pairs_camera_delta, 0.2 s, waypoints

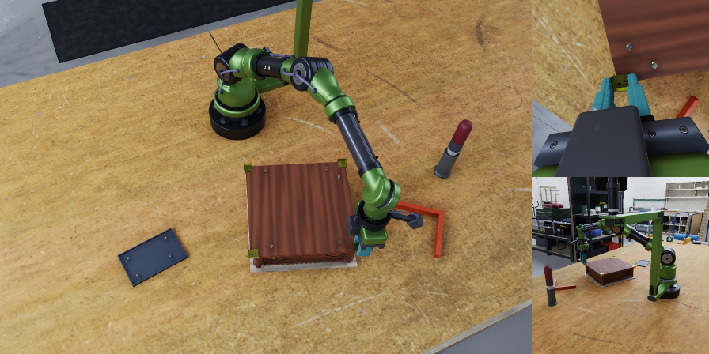R 222 157 1111, -1 58 82, -6 -81 58, 23. Camera 1097, 1 -58 -81

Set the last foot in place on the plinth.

position x=-2 y=-1 z=+2 grip=-23
